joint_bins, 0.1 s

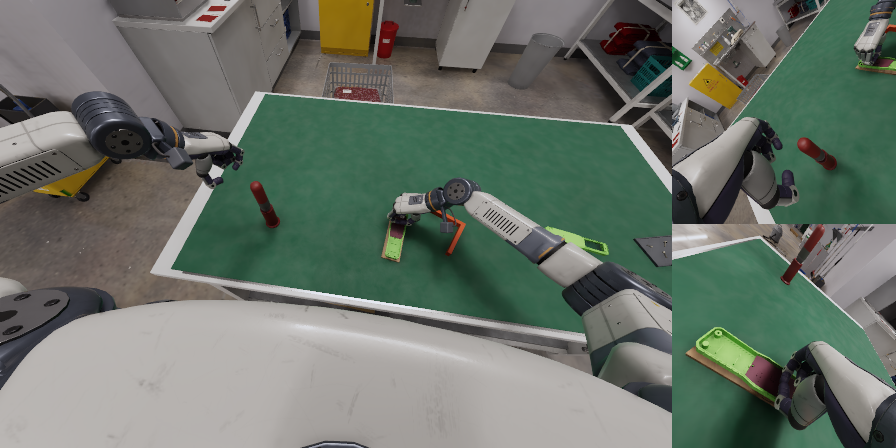R joints 44 41 -65 84 90 -52 -57, 520 -139 16, 1 5 -100, 16 99 5, 0, tips 18 39 106, 20 50 107, 7 44 66, -10 41 59, -21 40 53. L joints 50 89 -54 129 76 -51 19, 441 319 251, 0 -1 -100, -91 42 0, 20, tips 17 -22 107, 17 -71 108, 6 -43 74, -10 -40 66, -21 -39 60. Torso joints 725. Base. Head 9 60. Camera 116 10 660, 49 8 -87, 15 -99 0

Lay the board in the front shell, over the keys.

128 128 128 128 128 128 128 0 128 128 128 128 128 128 128 129 128 128 128 128 128 128 128 128 128 128 128 128 128 128 54 128 128 128 128 128 128 128 128 128 128 128 128 128 128 128 128 128 128 128 128 128
